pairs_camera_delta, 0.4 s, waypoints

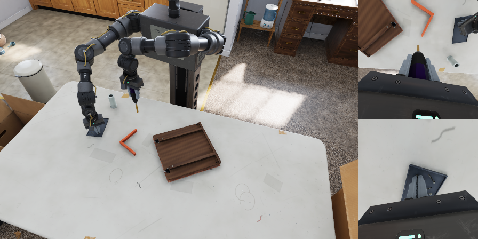R -502 73 1440, -1 64 76, -91 32 -27, 2. L -241 -129 1245, -1 65 76, -89 -35 29, 33. Base. Camera 1166, 1 -65 -76

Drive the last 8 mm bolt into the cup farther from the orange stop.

R: position x=+6 y=-31 z=-37 grip=+3 | L: position x=-6 y=+6 z=+4 rotation rx=+0.2 ry=+0.1 rz=+0.0 grip=-33 | base forward=+0 left=+0 turn_left=+0.1
